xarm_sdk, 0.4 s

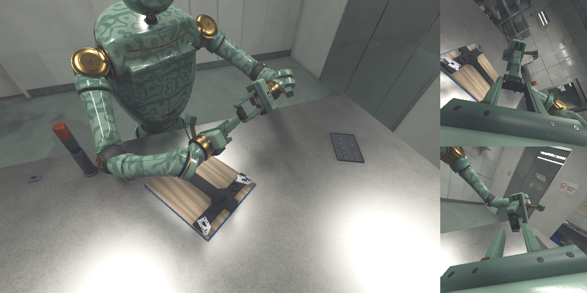R 572 -24 197, -16 99 -4, 75 15 64, 35. L 561 36 199, 0 -99 -12, -64 -10 76, 44. Base. Camera 923 -396 643, -50 46 -73, 68 73 0
right.set_servo_cartesian([572.0, -23.8, 197.4, 93.3, -49.9, -173.2])
right.set_gripper_position(272)
left.set_servo_cartesian([561.3, 36.3, 199.1, 99.2, -39.7, -5.7])
left.set_gripper_position(339)
base.move(0.0, 0.0, 0.0)

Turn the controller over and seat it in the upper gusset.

right.set_servo_cartesian([571.9, -23.7, 197.6, 93.2, -49.9, -173.2])
left.set_servo_cartesian([561.2, 27.1, 198.6, 98.3, -40.1, -5.1])
left.set_gripper_position(260)
